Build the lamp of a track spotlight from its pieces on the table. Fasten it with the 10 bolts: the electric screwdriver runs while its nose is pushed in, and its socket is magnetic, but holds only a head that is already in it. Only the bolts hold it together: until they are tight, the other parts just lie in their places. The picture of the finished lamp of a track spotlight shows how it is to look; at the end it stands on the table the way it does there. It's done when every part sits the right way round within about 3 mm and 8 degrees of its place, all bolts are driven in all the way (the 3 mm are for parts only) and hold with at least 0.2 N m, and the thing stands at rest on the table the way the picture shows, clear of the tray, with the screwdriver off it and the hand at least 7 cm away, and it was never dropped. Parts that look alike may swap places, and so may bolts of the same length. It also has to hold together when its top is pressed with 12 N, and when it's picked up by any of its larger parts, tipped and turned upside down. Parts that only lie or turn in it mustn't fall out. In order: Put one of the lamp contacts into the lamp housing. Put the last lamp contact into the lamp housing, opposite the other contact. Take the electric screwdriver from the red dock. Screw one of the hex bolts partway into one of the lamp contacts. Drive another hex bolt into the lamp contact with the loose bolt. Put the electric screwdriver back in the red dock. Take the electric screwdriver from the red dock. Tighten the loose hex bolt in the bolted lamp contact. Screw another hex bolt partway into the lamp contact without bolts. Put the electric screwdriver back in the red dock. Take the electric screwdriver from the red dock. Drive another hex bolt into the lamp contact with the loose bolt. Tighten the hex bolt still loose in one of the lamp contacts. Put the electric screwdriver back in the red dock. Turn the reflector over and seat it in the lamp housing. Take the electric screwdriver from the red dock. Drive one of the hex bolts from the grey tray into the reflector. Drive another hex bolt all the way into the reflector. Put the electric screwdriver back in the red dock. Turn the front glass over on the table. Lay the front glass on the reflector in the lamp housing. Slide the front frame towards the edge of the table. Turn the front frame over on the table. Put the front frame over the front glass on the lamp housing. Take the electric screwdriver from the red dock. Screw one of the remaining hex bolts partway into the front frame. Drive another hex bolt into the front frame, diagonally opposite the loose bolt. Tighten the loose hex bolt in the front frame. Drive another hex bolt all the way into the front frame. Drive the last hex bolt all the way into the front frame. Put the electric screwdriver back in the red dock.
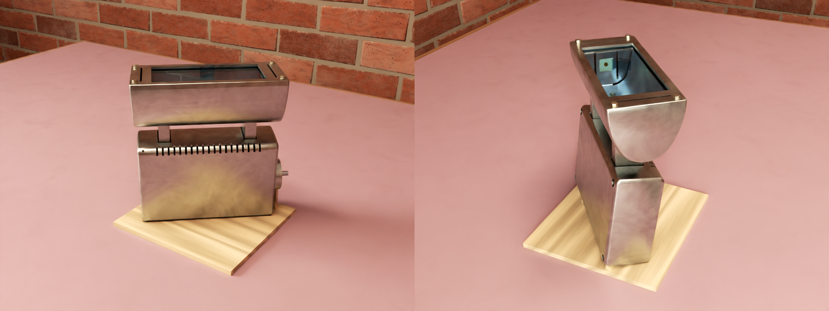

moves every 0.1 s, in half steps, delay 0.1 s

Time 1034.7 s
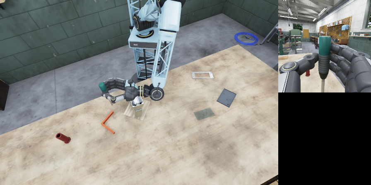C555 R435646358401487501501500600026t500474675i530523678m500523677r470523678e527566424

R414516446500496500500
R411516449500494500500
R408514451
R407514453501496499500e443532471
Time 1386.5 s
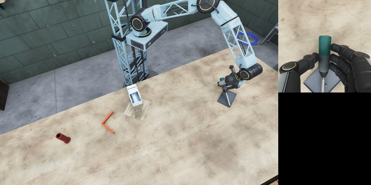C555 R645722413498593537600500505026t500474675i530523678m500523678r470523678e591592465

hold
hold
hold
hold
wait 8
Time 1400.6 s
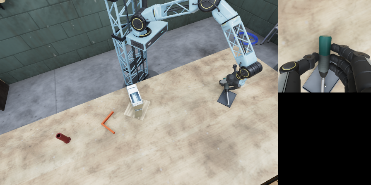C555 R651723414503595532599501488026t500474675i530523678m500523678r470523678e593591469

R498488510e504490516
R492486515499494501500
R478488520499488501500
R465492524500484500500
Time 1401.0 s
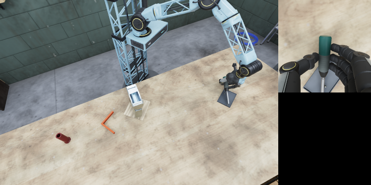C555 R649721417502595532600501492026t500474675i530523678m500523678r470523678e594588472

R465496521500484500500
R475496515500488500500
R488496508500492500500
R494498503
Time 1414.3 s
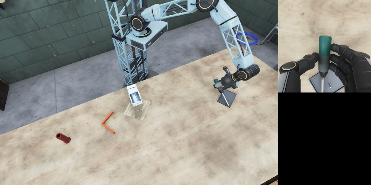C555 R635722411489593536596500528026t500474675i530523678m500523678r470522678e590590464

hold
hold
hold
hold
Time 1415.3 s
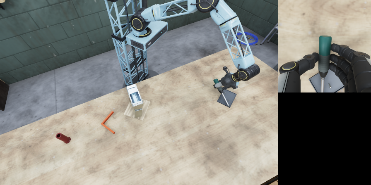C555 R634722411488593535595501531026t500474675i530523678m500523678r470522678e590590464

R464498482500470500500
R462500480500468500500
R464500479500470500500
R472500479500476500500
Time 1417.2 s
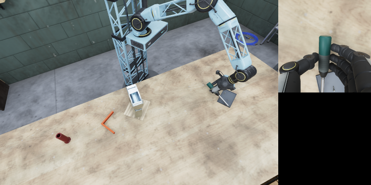C555 R623722405479593530582500558026t500474675i530523678m500523678r470522678e588588462

hold
hold
hold
hold
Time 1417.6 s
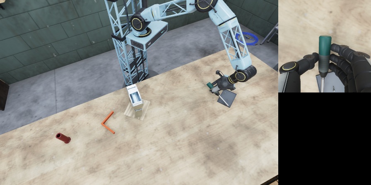C555 R623722405479593530582500558026t500474675i530523678m500523678r470522678e588588462

hold
hold
hold
hold
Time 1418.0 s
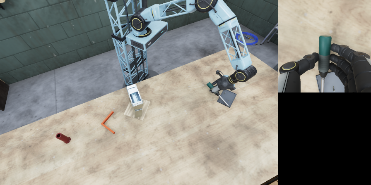C555 R623722405479593530582500558026t500474675i530523678m500523678r470522678e588588462

hold
hold
hold
hold
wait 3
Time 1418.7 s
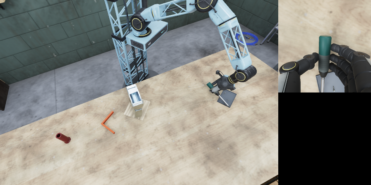C555 R623722405479593530582500558026t500474675i530523678m500523678r470522678e588588462

hold
hold
hold
hold
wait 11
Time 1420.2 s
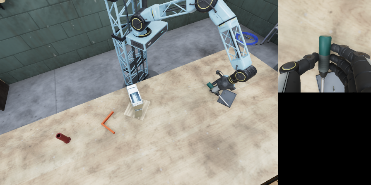C555 R623722405479593530582500558026t500474675i530523678m500523678r470522678e588588462

hold
hold
hold
hold
Ri500488496
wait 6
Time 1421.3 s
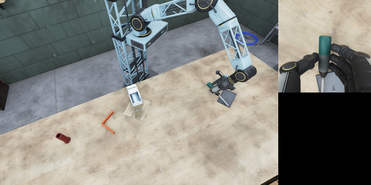C555 R623722405479593530582500558026t500474675i530523678m500523678r470522678e588588462

hold
hold
hold
hold
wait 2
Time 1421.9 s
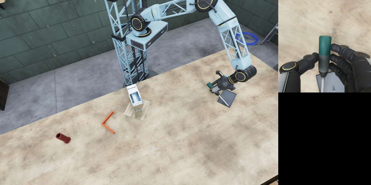C555 R623722405479593530582500558026t500474675i530523678m500523678r470522678e588588462

hold
hold
R500498497
R499496499
R497494503
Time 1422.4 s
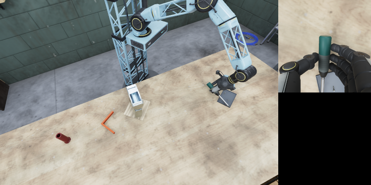C555 R623722405479593530582500558026t500474675i530523678m500523678r470522678e587588462

R496490507
R494486514
R492482521
R491482528e501474524
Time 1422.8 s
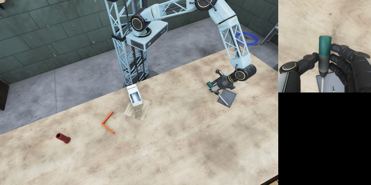C555 R622720407479593530582500558026t500474675i530523678m500523678r470523678e587584464

R489482529500502500500
R489486524
R491490517
hold
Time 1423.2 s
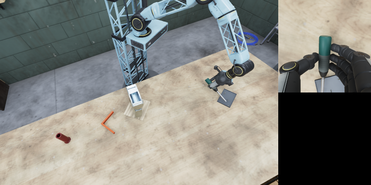C555 R620717413479593530582500557026t500474675i530523678m500523678r470523678e586579468

hold
R500498500
hold
hold
hold
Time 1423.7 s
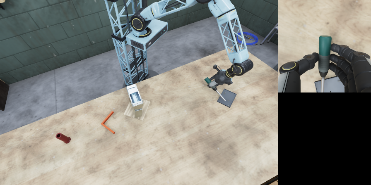C555 R620717414479593530582500557026t500474675i530523678m500523678r470522678e586579468

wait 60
Rr500487495
hold
hold
hold
hold
hold
hold
hold
hold
hold
hold
hold
hold
hold
hold
hold
hold
hold
hold
hold
hold
hold
hold
hold
hold
hold
hold
hold
hold
hold
hold
hold
R503498497499504499500
R507500496497508500500
R510502493496510498500
R514506492497512497500
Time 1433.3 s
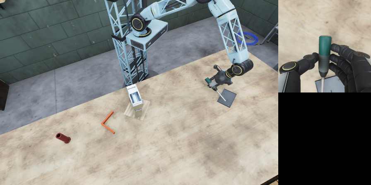C555 R620717413480593530584500554026t500474675i530523678m500523678r470522678e586579468

R513506491497512497500
R513508491496512498500
R512508492496512498500
R512508492497510497500
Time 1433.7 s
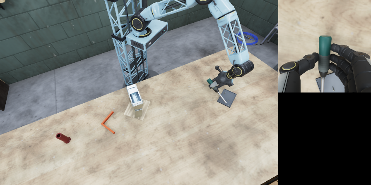C555 R624719411484594529589501546026t500474675i530523678m500523678r470523678e587581467

R507506493497506497500
R504504496
hold
R500498497
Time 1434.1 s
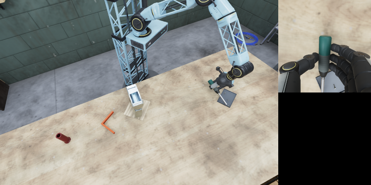C555 R625721410487595529591500542026t500474675i530523678m500523678r470523678e587582466

hold
R500498500
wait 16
Ri500489497
hold
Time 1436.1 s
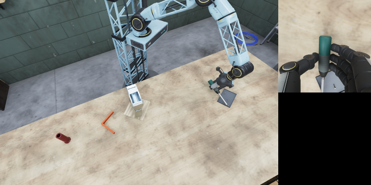C555 R625721410487595529591500542026t500474675i530523678m500523678r470523678e587582466

hold
Ri500488496
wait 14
R497498500500498500500
R493500498501492501500
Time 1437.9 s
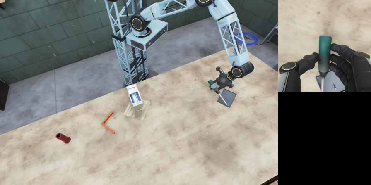C555 R625721410486595529590500543026t500474675i530523678m500523678r470522678e587582466

R492502497501486501500
R492504494501482501500
R496506496501488501500
R506508497501498501500e510516499
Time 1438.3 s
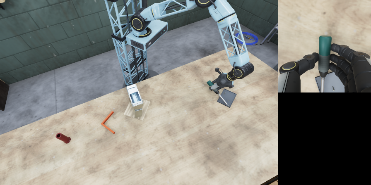C555 R624722409482594528586500552026t500474675i530523678m500523678r470522678e587584465

R516506499500506500500
R518502502500510500500
R511498503500508500500
R504498502
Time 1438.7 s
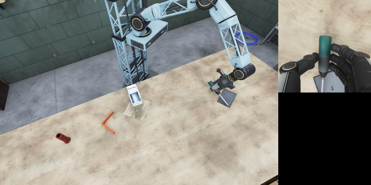C555 R627723409483594530588500547026t500474675i530523678m500523678r470522678e589586465

hold
hold
hold
hold
hold
hold
hold
hold
hold
hold
hold
Rr500487496
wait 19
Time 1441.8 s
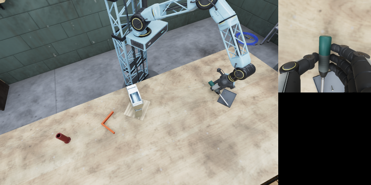C555 R627723409484594530588500547026t500474675i530523678m500523678r470522678e589586465

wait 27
R495496494503496500500
R486494485504488502500
R485494484506486503500
R495494491
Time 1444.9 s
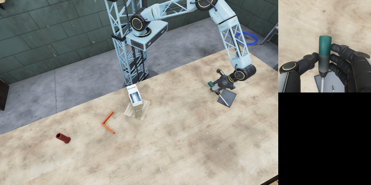C555 R625722407481593531585500553026t500474675i530523678m500523678r470522678e588588463

R499498493501496501500
R495500491500492500500
R493502490500490500500
R495500491
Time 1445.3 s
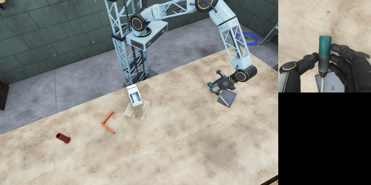C555 R624722406479593530582500557026t500474675i530523678m500523678r470522678e588588462

Rr500488496
hold
hold
hold
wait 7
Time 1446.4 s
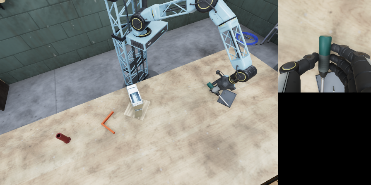C555 R623722405479593530582500558026t500474675i530523678m500523678r470522678e588588462

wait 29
Rt500524490
hold
hold
hold
hold
hold
hold
hold
hold
hold
hold
hold
hold
hold
hold
hold
hold
hold
hold
R502500496
hold
R502502493501500501500
hold
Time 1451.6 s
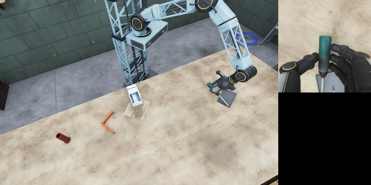C555 R623722405478593530582500558026t500474675i530523678m500523678r470522678e588589462

R503502492
hold
R503502492
R504504493
